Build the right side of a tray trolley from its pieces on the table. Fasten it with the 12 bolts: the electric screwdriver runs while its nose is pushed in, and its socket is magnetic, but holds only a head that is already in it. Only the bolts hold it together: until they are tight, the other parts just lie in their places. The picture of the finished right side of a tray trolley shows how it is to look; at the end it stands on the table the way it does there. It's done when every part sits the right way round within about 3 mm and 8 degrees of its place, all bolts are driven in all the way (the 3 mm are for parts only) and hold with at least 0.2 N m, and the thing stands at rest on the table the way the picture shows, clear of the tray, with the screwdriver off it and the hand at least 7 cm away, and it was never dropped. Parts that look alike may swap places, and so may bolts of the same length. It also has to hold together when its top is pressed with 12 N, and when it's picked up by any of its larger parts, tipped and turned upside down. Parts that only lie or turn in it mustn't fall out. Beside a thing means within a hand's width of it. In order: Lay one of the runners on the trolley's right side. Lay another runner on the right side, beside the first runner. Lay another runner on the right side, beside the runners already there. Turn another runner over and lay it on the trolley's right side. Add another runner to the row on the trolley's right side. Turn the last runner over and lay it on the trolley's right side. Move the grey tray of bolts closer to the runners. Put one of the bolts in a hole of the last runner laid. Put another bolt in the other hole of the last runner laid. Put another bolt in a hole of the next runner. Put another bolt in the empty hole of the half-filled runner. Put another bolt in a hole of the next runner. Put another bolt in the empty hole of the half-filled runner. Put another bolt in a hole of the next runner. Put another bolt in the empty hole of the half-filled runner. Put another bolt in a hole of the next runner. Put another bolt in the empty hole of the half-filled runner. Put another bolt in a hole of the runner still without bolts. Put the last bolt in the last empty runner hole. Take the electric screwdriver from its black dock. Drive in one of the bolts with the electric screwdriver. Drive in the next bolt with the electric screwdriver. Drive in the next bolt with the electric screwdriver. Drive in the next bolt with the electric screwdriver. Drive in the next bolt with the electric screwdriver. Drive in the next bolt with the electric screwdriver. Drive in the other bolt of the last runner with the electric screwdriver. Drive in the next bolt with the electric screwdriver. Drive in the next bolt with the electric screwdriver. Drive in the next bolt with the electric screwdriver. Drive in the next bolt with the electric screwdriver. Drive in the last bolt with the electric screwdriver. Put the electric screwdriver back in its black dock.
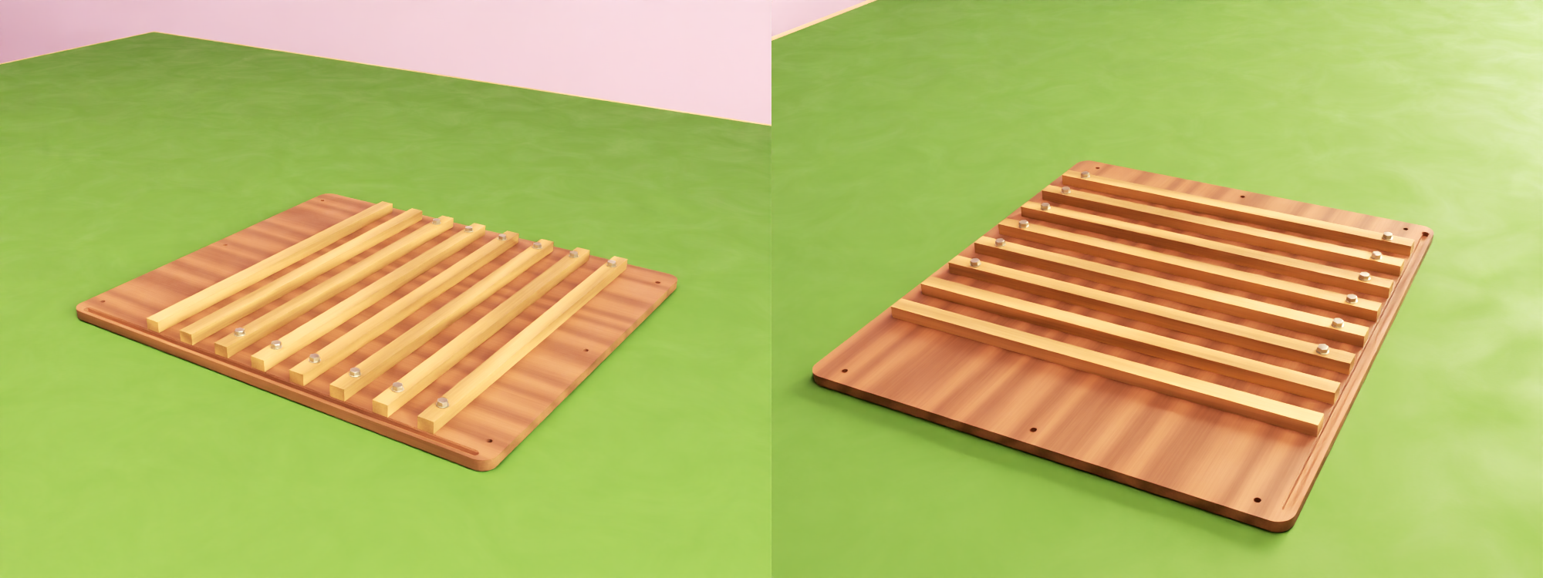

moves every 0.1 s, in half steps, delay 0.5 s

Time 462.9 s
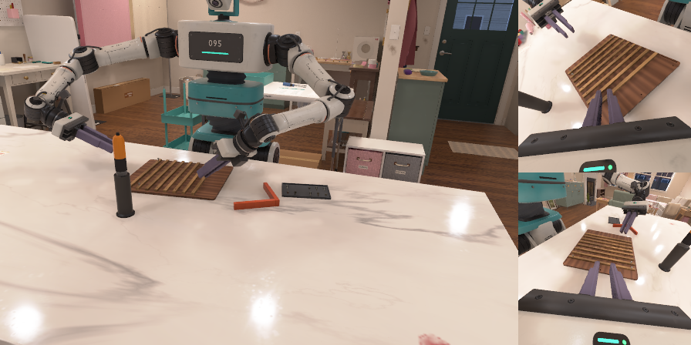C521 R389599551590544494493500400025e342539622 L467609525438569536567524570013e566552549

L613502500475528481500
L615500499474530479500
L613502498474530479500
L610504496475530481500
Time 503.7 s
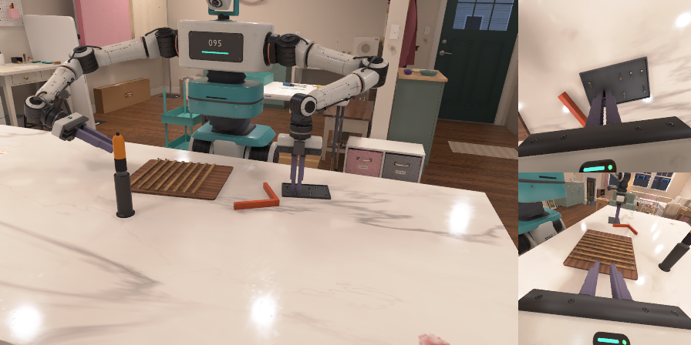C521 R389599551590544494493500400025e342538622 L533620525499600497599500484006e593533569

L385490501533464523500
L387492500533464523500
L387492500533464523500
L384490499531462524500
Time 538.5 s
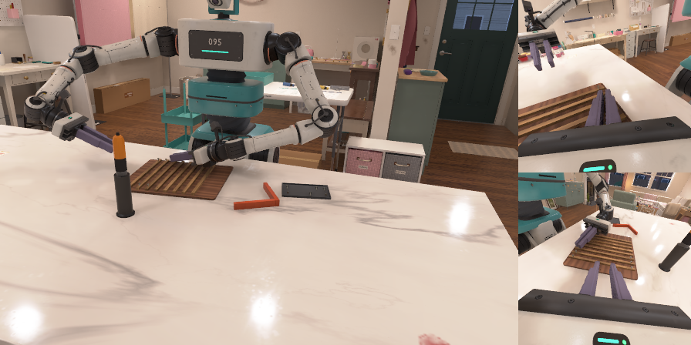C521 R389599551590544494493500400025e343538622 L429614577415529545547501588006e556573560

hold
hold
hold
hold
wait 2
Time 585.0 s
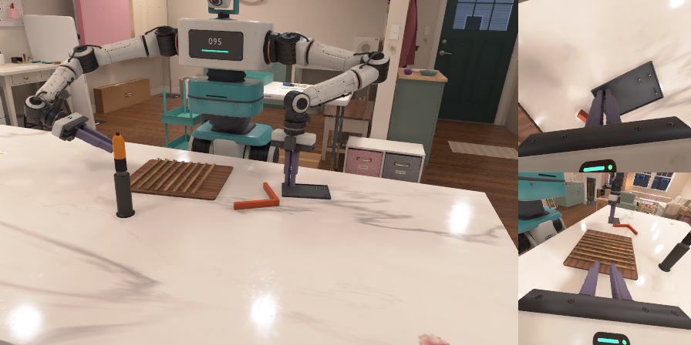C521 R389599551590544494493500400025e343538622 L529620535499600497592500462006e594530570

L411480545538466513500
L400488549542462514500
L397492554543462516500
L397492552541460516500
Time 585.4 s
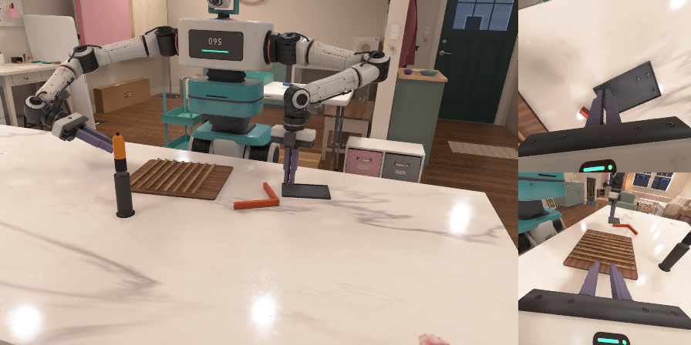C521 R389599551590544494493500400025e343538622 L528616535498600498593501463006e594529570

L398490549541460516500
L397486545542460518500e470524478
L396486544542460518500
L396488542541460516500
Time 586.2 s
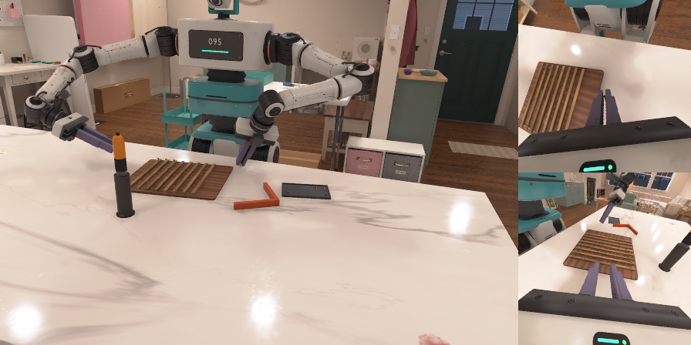C521 R389599551590544494493500400025e343538622 L486609556465582546593525527006e579538554

L401486538541458516500e479548513
L401488538541458516500
L416504533534466514500
L448532521520478510500
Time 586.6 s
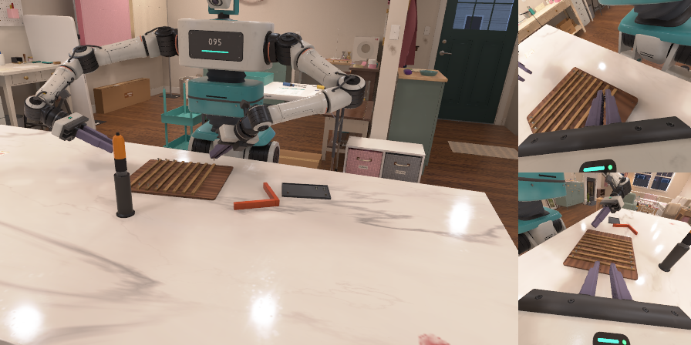C521 R389599551590544494493500400025e343538622 L463606566441560554577520560006e573547552

L476544510510488505500
L492534502
L498520501
L499514498
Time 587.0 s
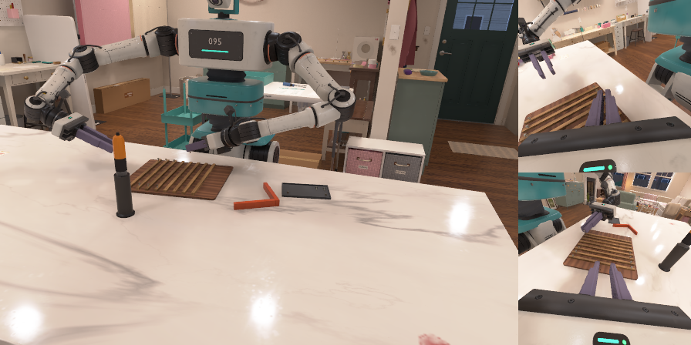C521 R389599551590544494493500400025e343538622 L442604574420535549554504584006e567558554

L500510500
hold
hold
hold
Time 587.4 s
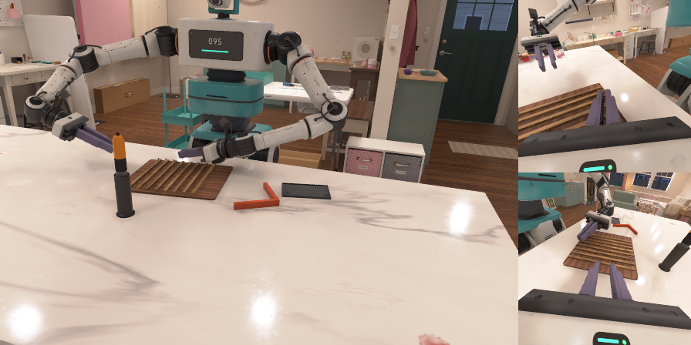C521 R389599551590544494493500400025e343538622 L436611576415529545547500588006e563567559

hold
hold
hold
hold
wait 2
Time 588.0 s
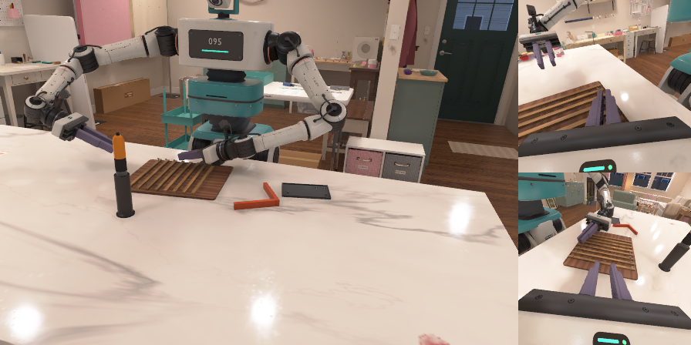C521 R389599551590544494493500400025e343538622 L436612576416529545547500588006e563568560

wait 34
L499502498
hold
L500504500
hold
hold
L497500499
L497502499
hold
L500502500
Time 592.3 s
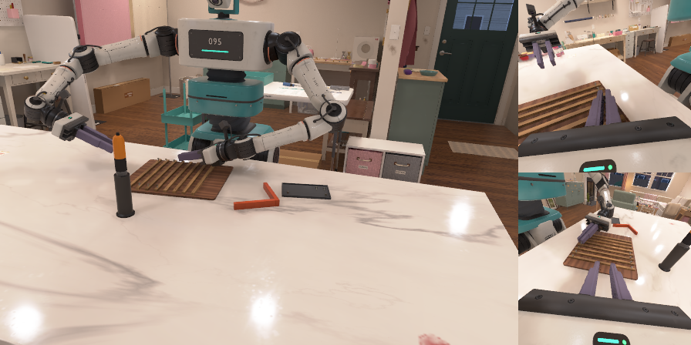C521 R389599551590544494493500400025e343538622 L436613576416529545547500588006e563569560

hold
L500502500
L500504500
L500506500
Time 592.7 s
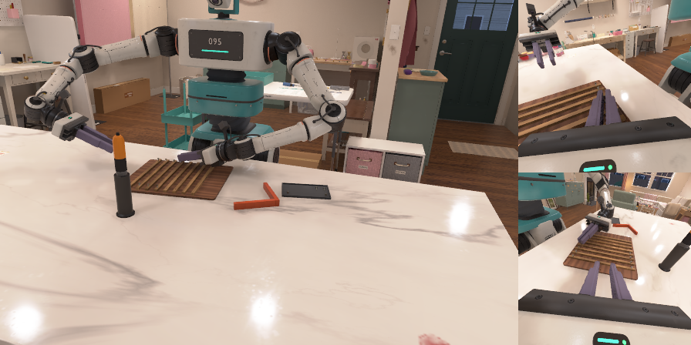C521 R389599551590544494493500400025e343538622 L436613576416529545547500588006e562569560

hold
hold
hold
hold
hold
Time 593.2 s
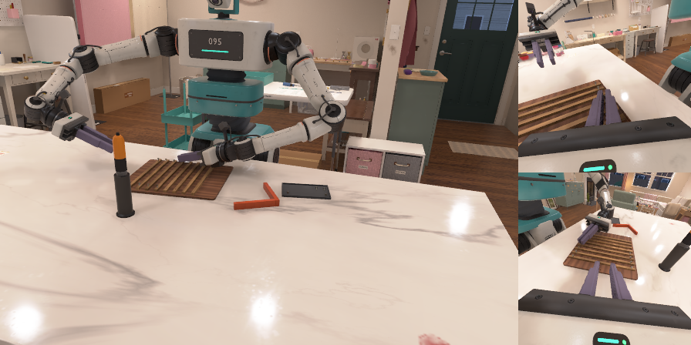C521 R389599551590544494493500400025e343538622 L436614576416529545547500588006e562569560

hold
hold
hold
hold
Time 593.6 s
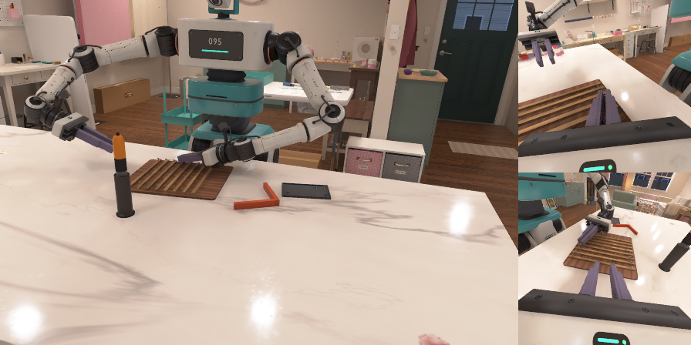C521 R389599551590544494493500400025e343538622 L436614576416529545547500588006e562569560

hold
hold
hold
hold
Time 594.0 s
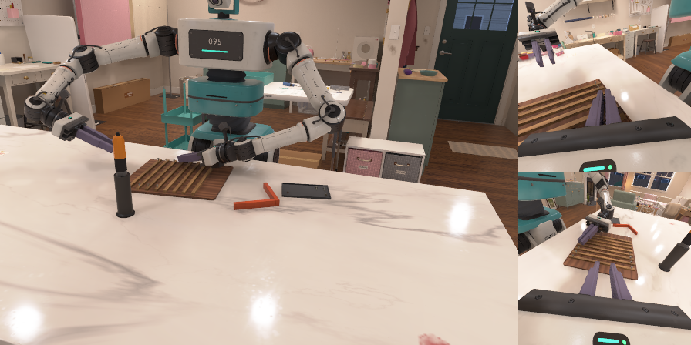C521 R389599551590544494493500400025e343538622 L436614576416529545547500588006e562569560

hold
hold
hold
hold
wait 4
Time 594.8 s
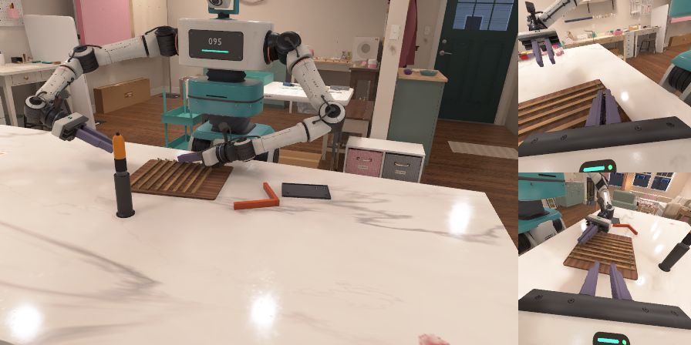C521 R389599551590544494493500400025e343538622 L436614576416529545547500588006e562569560

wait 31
L500500500500500500514
L500500500500500500507
hold
hold
L502496499
L504476499501498497500
L510456493503494495489
L538464475509480482500
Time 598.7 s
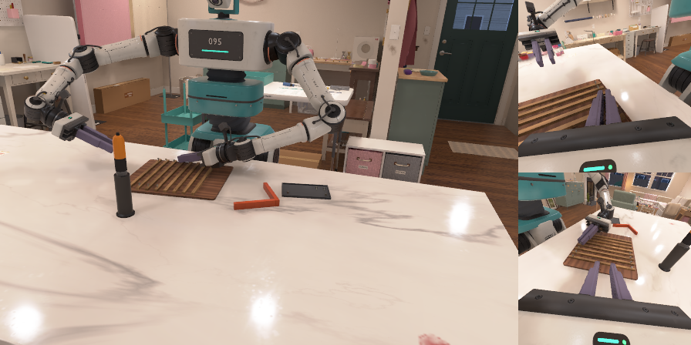C521 R389599551590544494493500400025e343538622 L436614576416529545547500588012e562569560

L570484455517462467500e571410486
L584498446519454462500
L584506446520454464500
L573508454519460469500e535400491
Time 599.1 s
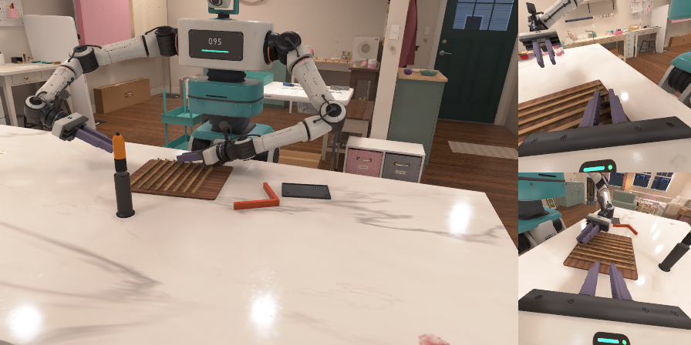C521 R389599551590544494493500400025e343538622 L436612576415530544546499589020e563568559

L563506461516466472500e520412490
L558504465515468474500
L564506463516466472500e534468527
L580508456520458464500
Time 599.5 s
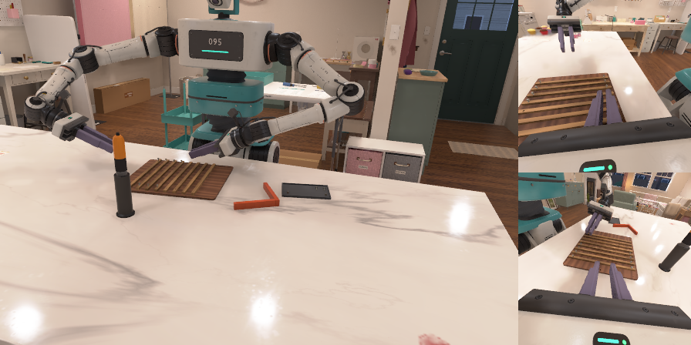C521 R389599551590544494493500400025e343538622 L449608567414544527521483596008e576550557

L595510449523450459500
L601508447523448459500
L603508446523450459500
L601508449522450457500
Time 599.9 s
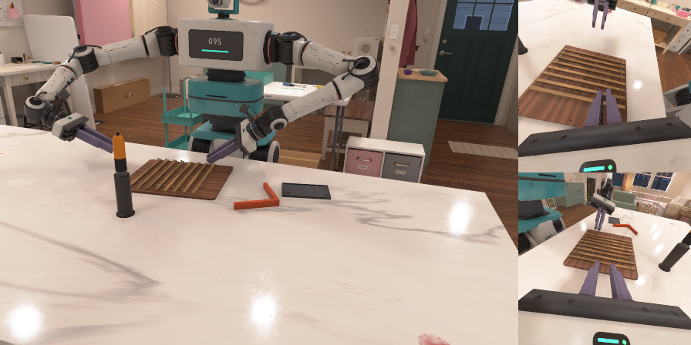C521 R389599551590544494493500400025e343538622 L466609557422562508485469594008e585531558

L601506449522450457500
L604504450522450457500e495484491
L607504453522450457500
L605502454522450457500
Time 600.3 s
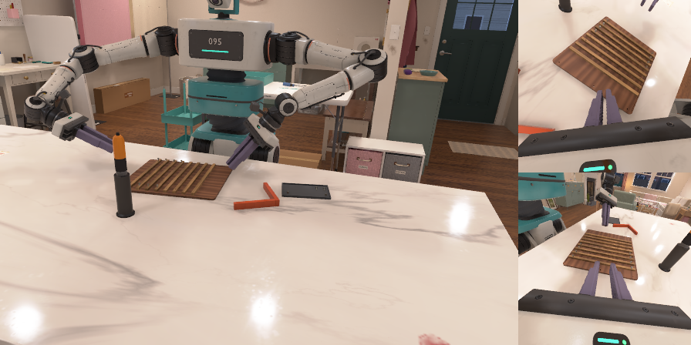C521 R389599551590544494493500400025e343538622 L487610546443582495444465575008e593526567

L590510461521454462500
L566524471516466472500e475498466
L541534483511478482500
L517528493
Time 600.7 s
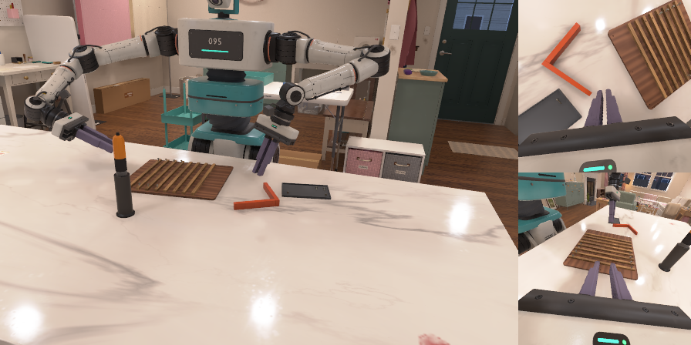C521 R389599551590544494493500400025e343537622 L506611536469595493415476547008e593524568

L503520501
L498514501
L498510501
L498510501
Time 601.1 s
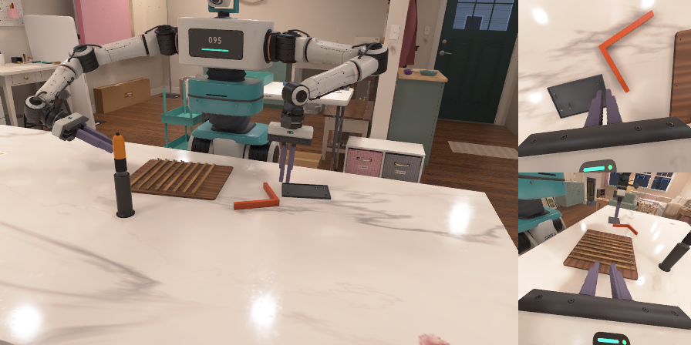C521 R389599551590544494493500400025e343537622 L526614528497600502401496514008e590523563

L497510499
hold
hold
hold
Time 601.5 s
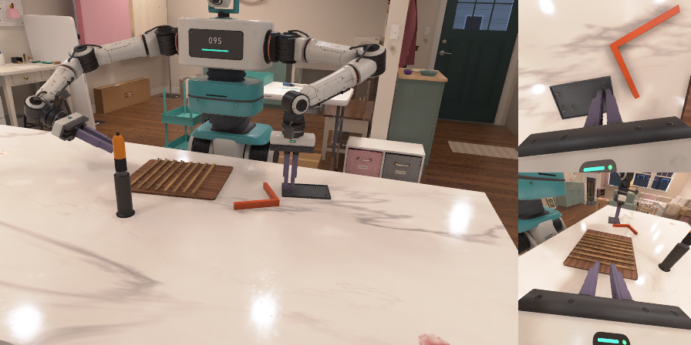C521 R389599551590544494493500400025e343537622 L528619527500600504400500509008e588524560

hold
hold
hold
hold
hold
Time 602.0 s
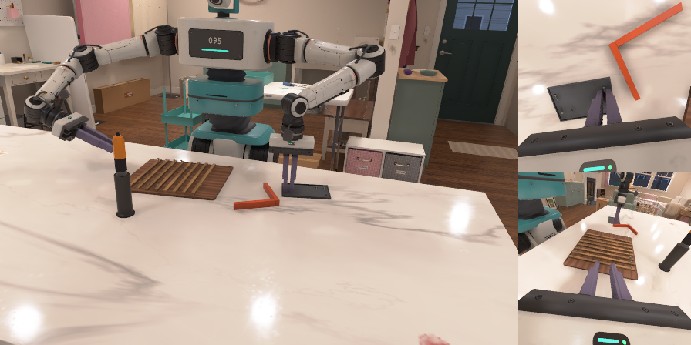C521 R389599551590544494493500400025e343537622 L528620527500600503400500509008e587525560

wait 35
L500502500500500500492
hold
hold
hold
L500498500
L500490500
L501482504
L506486511
L508498512
L507510508
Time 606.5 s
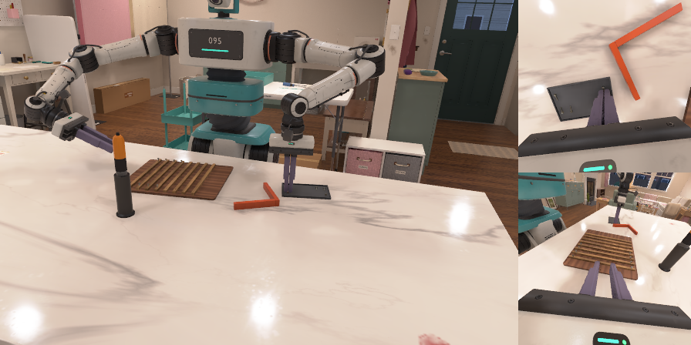C521 R389599551590544494493500400025e343537622 L528620527500600503400500509002e587525560

L504514505
L503512501
hold
L500502500
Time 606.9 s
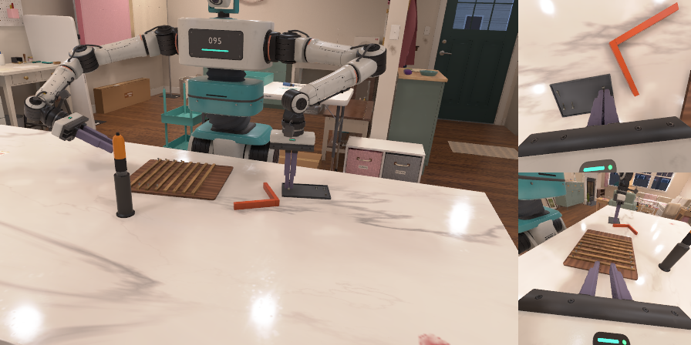C521 R389599551590544494493500400025e343537622 L528618528500600503400500509002e589524561

hold
hold
hold
hold
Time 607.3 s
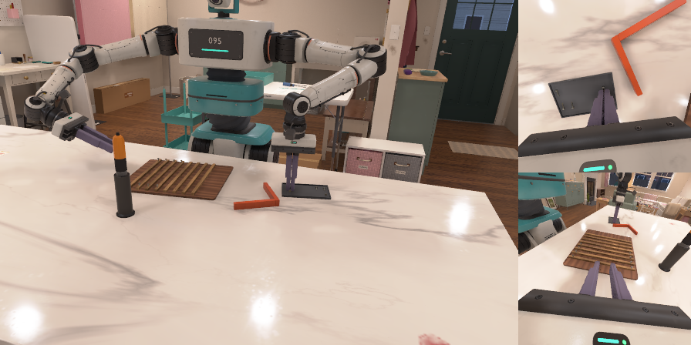C521 R389599551590544494493500400025e343537622 L529620529500600504400500509002e589525562

hold
hold
L499500498500500500514
L499500498500500500511
L500500500
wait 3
L499500498
L501498496
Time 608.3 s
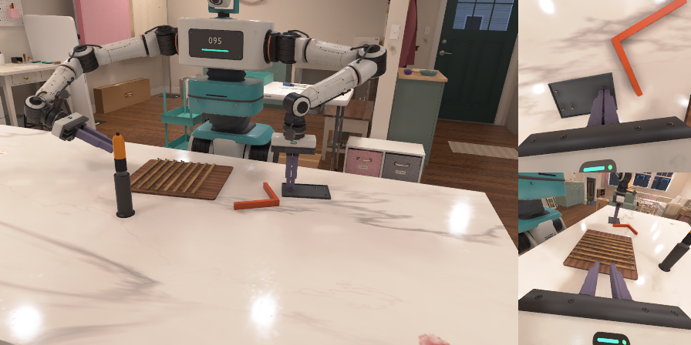C521 R389599551590544494493500400025e343537622 L529620529500600503400500509002e589525562

L499496492
L498496486
L498498482
L498500482
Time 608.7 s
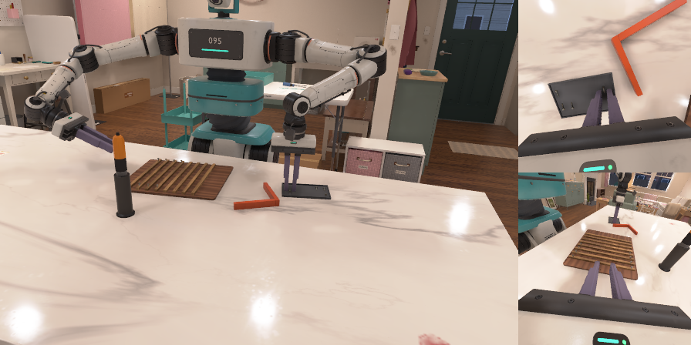C521 R389599551590544494493500400025e343537622 L529620529500600503400500509013e589525562

L499502484
L500502485
L500500487
L500502494
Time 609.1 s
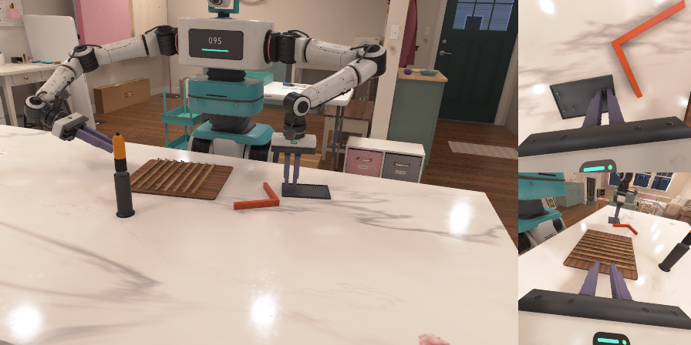C521 R389599551590544494493500400025e343537622 L529620527500600503400500509013e588525561

L499504498
hold
hold
hold
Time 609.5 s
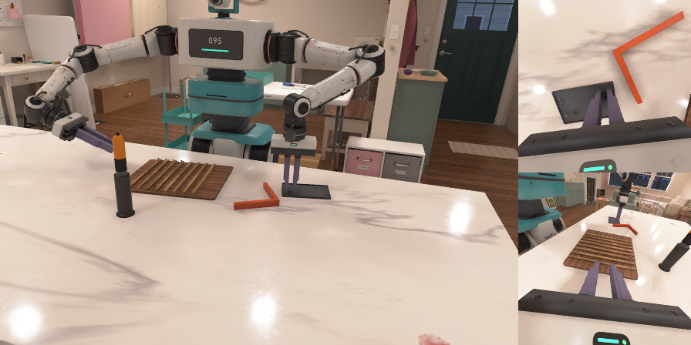C521 R389599551590544494493500400025e343537622 L529620523500600503400500509013e587525559

hold
hold
hold
hold
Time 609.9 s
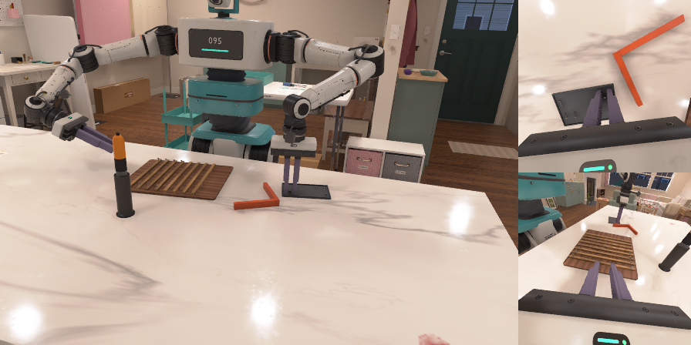C521 R389599551590544494493500400025e343537622 L529620522500600503400500509013e586525559

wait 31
L500500500500500500487
hold
hold
hold
hold
L497484499498502501500
L489458499497506503500
L459452496490518514500
L420470492480534529500
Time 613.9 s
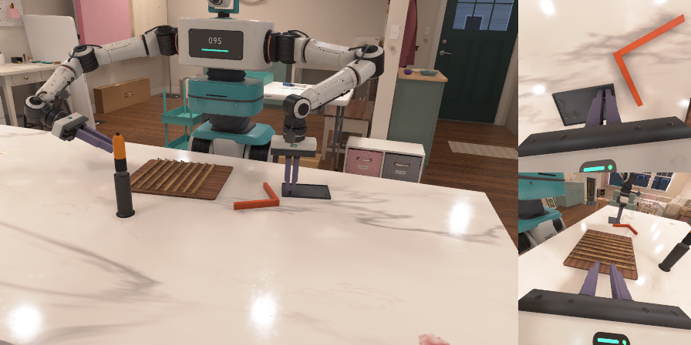C521 R389599551590544494493500400025e343537622 L529620522500600503400500509006e586525559

L391484487472546538500e504498505
Re500504500 L380488486471550541500
L377488489470550543500
L379488490470550543500e493514492
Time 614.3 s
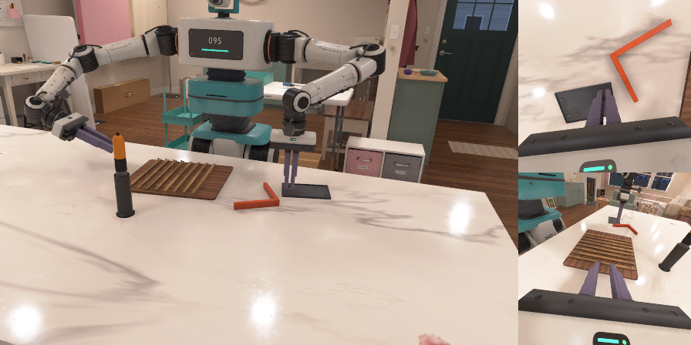C521 R389599551590544494493500400025e343537622 L526615522498600501401498513006e587524560

L380486492470550543500
L378486493470550543500
L386488498471548541500
L398488501472542538500
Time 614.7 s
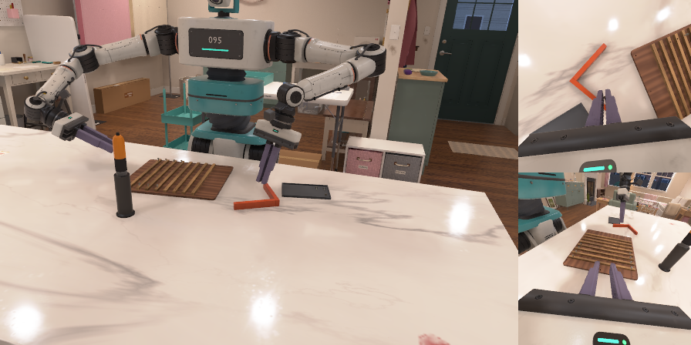C521 R389599551590544494493500400025e343537622 L503611520469594487415478548006e588524561

L404488501474540536500e468562485
L407490498475540533500e463590495
L411490499475540533500e456610506
L408486500474542538500
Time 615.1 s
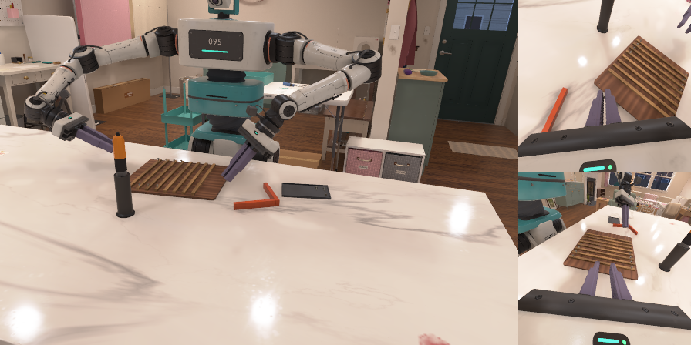C521 R389599551590544494493500400025e343538622 L477608518436576487449471581006e584528557

L400484502471544541500
L411502505474538536500
L439532507481526525500
L470540503489514512500
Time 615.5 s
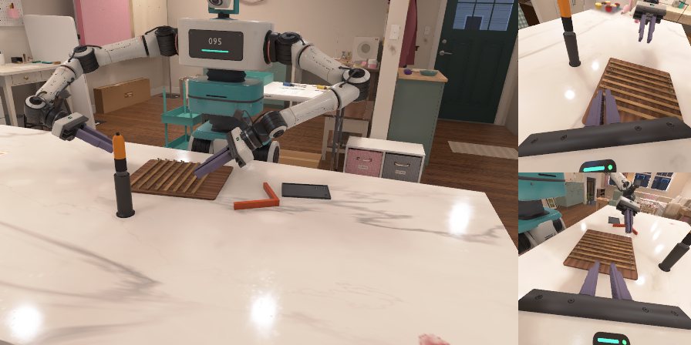C521 R389599551590544494493500400025e343538622 L456605518416555498484479596006e576542553

L490530501495504504500
L498520501
L500514500
L499508498
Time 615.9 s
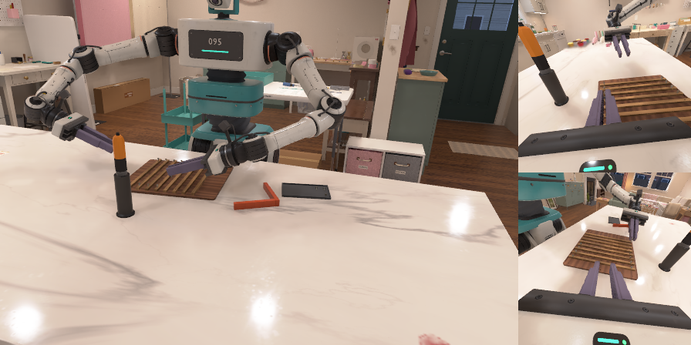C521 R389599551590544494493500400025e343538622 L436605519407532517517497599006e559564553

hold
hold
hold
hold
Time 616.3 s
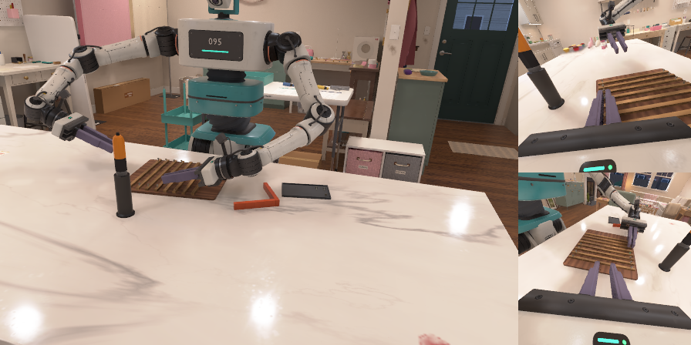C521 R389599551590544494493500400025e343538622 L434611520406529519520501598006e551570555

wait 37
L502500499
hold
L500504500
hold
L500504500
hold
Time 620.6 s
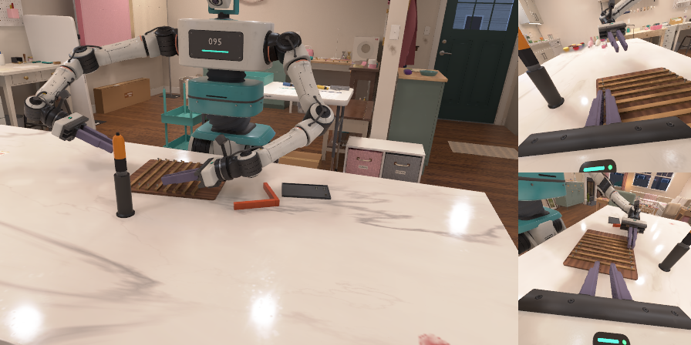C521 R389599551590544494493500400025e343538622 L434612519406529519520501598006e550570555

hold
L500502500
hold
hold
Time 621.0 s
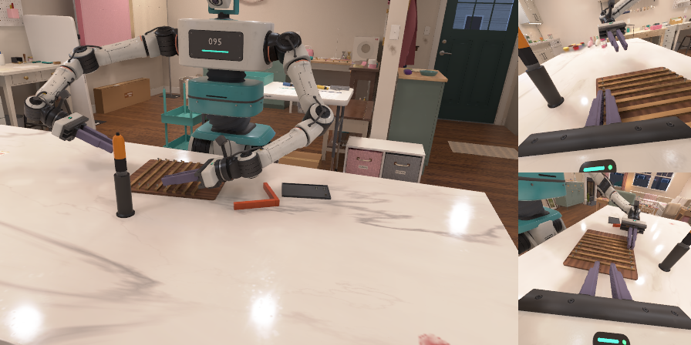C521 R389599551590544494493500400025e343538622 L434612519406529519521501598006e550571555

L500502500
L500504500
L500506500
hold
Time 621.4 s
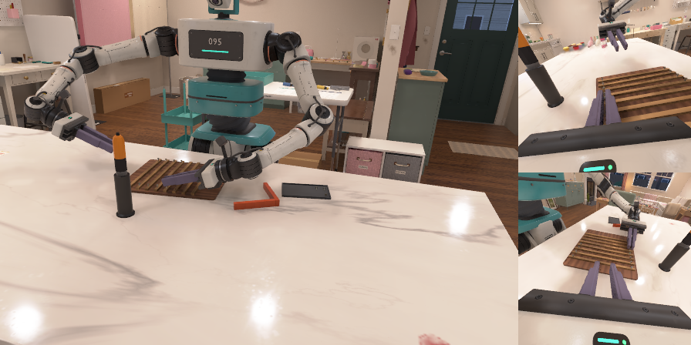C521 R389599551590544494493500400025e343538622 L434613519406529519521501598006e550571555

hold
hold
hold
hold
hold
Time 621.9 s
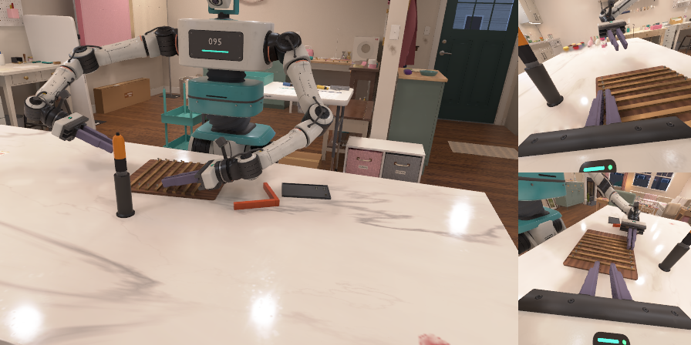C521 R389599551590544494493500400025e343538622 L434613519406529519521501598006e550571555

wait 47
L500500500500500500514
L500500500500500500507
hold
hold
L502490499499500498500
L509468501
L530456503499500492511
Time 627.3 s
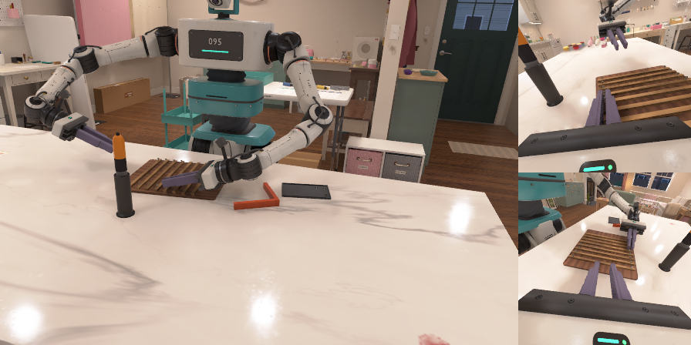C521 R389599551590544494493500400025e343538622 L434614519406529519520501598006e550571555

L567472506498498480500
L595492510495498470500
L607504512496498468500
L609508512496498468500
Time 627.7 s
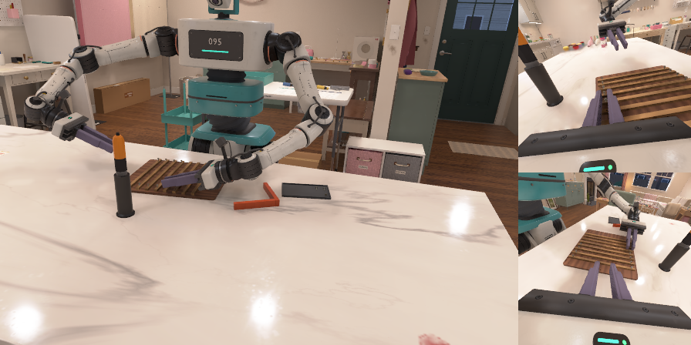C521 R389599551590544494493500400025e343538622 L434613519406529519520501598013e550571555

L609510512495498466500
L611508513497498465500
L614508514497498465500
L616508514497498465500
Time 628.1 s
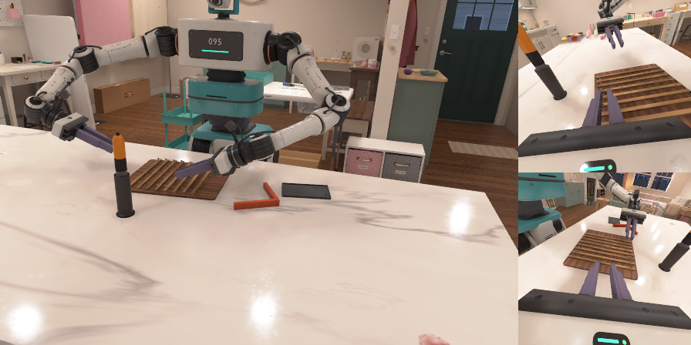C521 R389599551590544494493500400025e343538622 L450607521412545516519501598021e569556555

L615508512495500466500
L615510512495500466500
L615508512497498465500
L612506510497498465500
